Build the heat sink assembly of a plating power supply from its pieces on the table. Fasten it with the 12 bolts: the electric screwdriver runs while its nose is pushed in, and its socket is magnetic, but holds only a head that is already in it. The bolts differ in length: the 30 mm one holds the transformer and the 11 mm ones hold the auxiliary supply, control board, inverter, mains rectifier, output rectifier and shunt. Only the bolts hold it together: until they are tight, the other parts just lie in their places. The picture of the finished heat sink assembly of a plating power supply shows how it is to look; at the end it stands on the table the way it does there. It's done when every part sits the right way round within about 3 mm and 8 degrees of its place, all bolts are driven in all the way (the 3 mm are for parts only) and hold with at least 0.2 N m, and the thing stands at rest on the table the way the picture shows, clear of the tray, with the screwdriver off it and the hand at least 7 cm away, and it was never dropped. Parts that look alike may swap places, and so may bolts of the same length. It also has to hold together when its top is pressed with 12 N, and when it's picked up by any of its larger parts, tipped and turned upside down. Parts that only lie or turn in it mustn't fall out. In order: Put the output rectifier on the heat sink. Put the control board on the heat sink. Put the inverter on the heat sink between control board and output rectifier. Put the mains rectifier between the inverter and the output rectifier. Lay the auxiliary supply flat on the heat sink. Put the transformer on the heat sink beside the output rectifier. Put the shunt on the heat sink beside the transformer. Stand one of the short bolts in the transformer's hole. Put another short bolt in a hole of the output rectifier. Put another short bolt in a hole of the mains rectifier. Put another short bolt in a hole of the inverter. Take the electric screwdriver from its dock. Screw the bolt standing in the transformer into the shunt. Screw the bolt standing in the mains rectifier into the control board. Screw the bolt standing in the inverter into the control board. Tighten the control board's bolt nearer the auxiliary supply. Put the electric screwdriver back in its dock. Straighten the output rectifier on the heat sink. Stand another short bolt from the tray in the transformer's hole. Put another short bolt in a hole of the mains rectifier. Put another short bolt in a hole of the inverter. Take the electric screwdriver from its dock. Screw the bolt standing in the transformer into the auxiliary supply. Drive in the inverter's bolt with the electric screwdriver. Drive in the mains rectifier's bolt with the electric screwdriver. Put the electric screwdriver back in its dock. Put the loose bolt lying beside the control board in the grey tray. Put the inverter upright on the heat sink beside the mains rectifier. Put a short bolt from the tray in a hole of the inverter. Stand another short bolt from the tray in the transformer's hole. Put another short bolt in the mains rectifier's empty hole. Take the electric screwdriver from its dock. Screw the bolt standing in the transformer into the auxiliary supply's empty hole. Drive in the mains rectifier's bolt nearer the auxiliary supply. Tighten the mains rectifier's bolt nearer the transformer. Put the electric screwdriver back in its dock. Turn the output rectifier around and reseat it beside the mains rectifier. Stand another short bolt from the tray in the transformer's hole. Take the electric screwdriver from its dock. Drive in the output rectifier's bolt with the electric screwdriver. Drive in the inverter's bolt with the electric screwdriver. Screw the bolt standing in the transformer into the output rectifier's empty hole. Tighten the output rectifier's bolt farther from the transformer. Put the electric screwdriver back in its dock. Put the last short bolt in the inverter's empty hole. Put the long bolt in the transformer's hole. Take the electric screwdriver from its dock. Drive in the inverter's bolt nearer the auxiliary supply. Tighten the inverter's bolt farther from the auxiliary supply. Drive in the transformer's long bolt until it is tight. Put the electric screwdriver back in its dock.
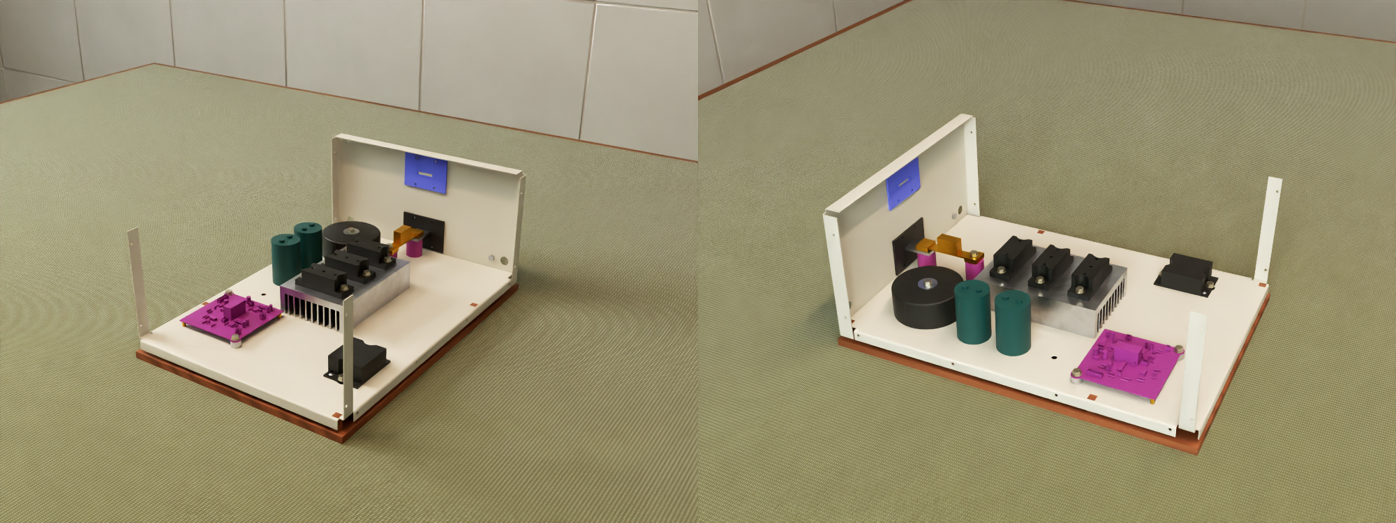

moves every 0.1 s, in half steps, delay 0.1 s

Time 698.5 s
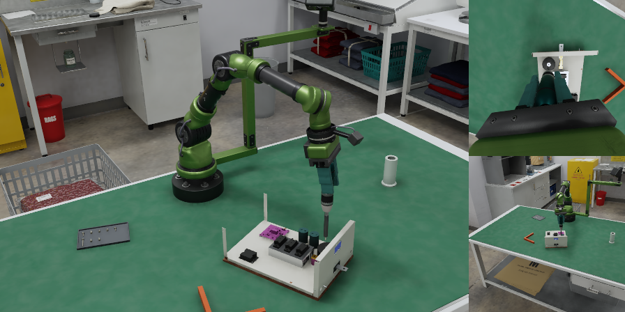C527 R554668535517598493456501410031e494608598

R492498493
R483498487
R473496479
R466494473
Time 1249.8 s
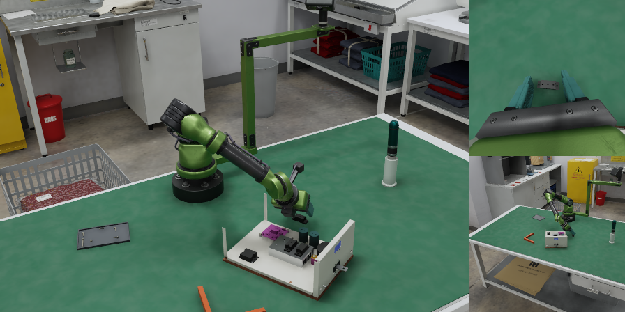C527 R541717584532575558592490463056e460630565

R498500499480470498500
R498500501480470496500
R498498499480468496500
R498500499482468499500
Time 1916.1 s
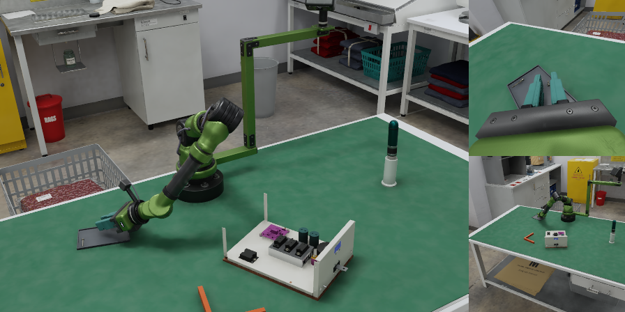C527 R394717576415543530533500594014e490632570

R500500500500500500505
hold
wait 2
R498504501500498500500
R496508501
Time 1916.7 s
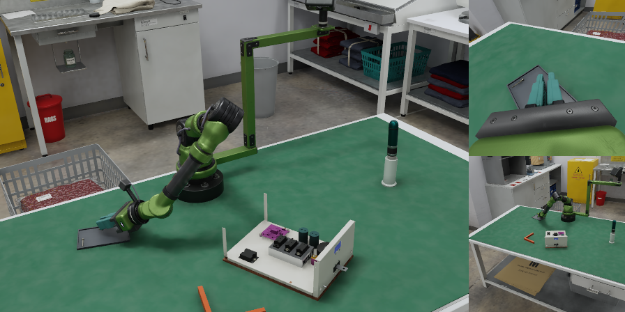C527 R394717576415543530533500594009e490632570

R496510501500498500500
R498512501500496500500
hold
R499502502
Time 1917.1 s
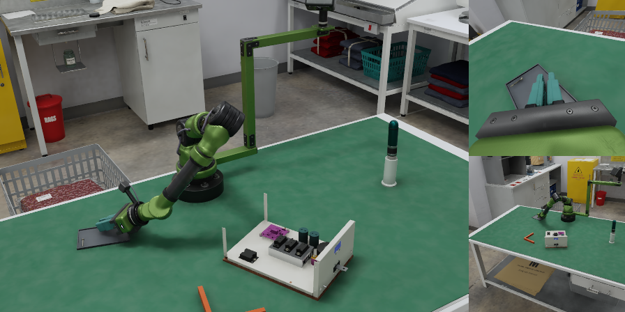C527 R393719576414543528531500595009e491635569

hold
hold
hold
R500500500500500500497
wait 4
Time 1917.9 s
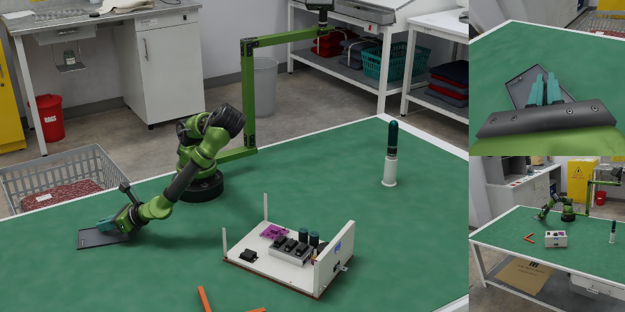C527 R393719577414543528531500595005e492635569

hold
hold
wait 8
R500498500500500500497
R500492500
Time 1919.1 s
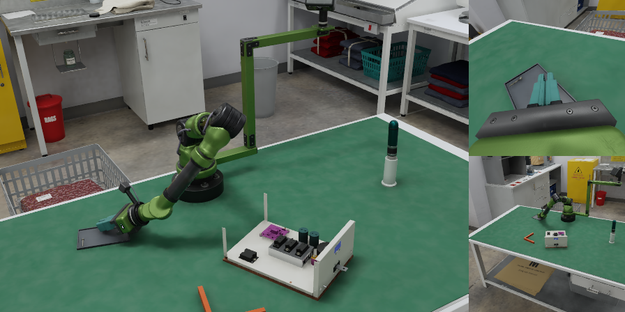C527 R393719577414543528531500595005e492635569

R500484500
R500480500500500500506
R507476496501498496500
R520472489503494490500
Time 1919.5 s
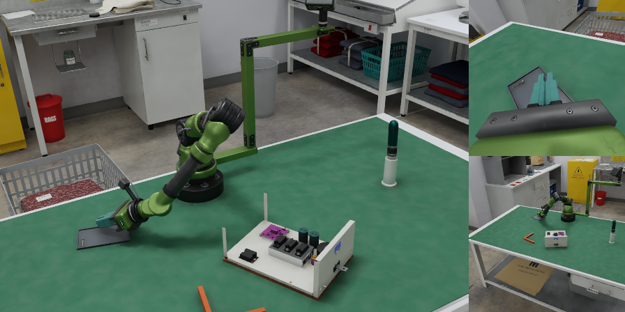C527 R393716577414543528530499595005e491633570

R535466481505490485500
R547460475508486480500
R559458470509482476500
R566460470511482472500
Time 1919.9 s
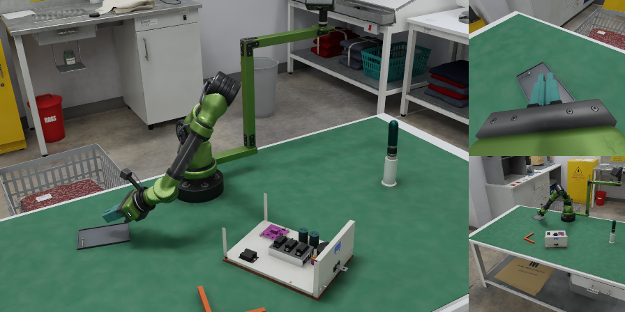C527 R401708572418553522521492597005e489618581

R569464471511482472500
R573470472509482471500
R576478475509480471500
R580486478511480472500
